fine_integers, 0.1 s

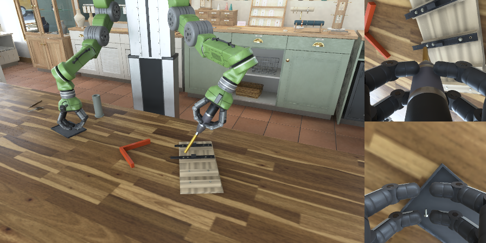R 445 -193 28, 9 4 -100, 30 -95 -1, 9, tips 18 -13 131, 18 13 131, -18 12 131, -18 -12 131. L 533 405 161, 14 -46 -88, 12 89 -45, 13, tips 19 15 129, 18 -14 130, -18 -9 128, -18 11 129. Base. Camera 1336 531 589, -86 -21 -46, -23 97 -1
44450,-19293,2774,-30734,-4683,-1452,927,1842,-1273,13106,1842,1254,13062,-1842,1211,13090,-1842,-1215,13091,53348,40472,16062,1246,28919,-7000,1350,1914,1540,12942,1842,-1409,13027,-1842,-885,12831,-1842,1075,12906,0,0,0

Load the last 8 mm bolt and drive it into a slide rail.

44414,-19376,2666,-30958,-4357,-1322,1013,1842,-1257,13109,1842,1257,13066,-1842,1248,13116,-1842,-1232,13087,53336,40478,16156,1244,28923,-6990,0,1859,996,12583,1842,-307,12328,-1842,-500,12623,-1842,360,12553,-2,-6,-1
